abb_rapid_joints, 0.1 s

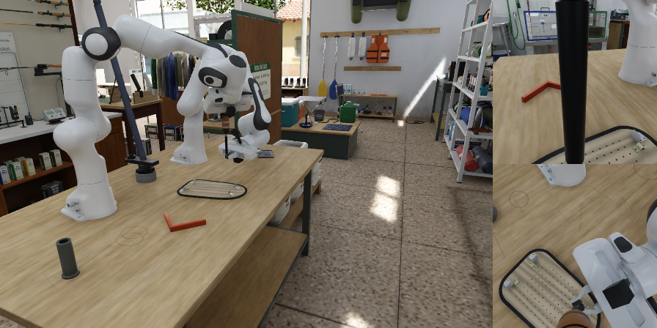R joints 15 6 22 113 35 73 66, 442 48 346, -43 39 -81, 67 74 0, 33. L joints -16 26 31 136 80 71 23, 443 60 157, -25 -96 -15, -97 25 0, 2. Camera 1134 -1221 605, -40 86 -32, 91 42 -2
T_ROB_R: MoveAbsJ [15.4,5.6,21.5,112.5,34.6,73.2,65.7], vmax, fine, tool0;
T_ROB_R: g_MoveTo 32.8;
T_ROB_L: MoveAbsJ [-15.6,25.8,30.8,136.4,79.9,71.2,22.8], vmax, fine, tool0;
T_ROB_L: g_MoveTo 2.0;

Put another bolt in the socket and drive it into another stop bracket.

T_ROB_R: MoveAbsJ [15.4,5.7,21.5,113.0,34.5,72.5,65.4], vmax, fine, tool0;
T_ROB_R: g_MoveTo 22.8;
T_ROB_L: MoveAbsJ [-15.6,25.5,30.8,136.4,79.9,71.5,22.9], vmax, fine, tool0;
T_ROB_L: g_MoveTo 4.3;
